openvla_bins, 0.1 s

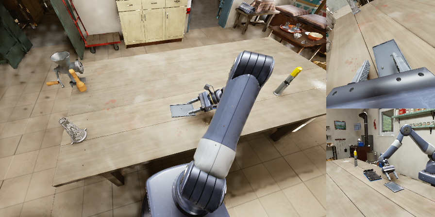R 158 -6 815, -85 34 40, -1 -77 64, 63. Base. Camera 690, 0 -62 -78

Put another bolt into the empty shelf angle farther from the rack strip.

125 127 130 121 139 123 131 128 128 128
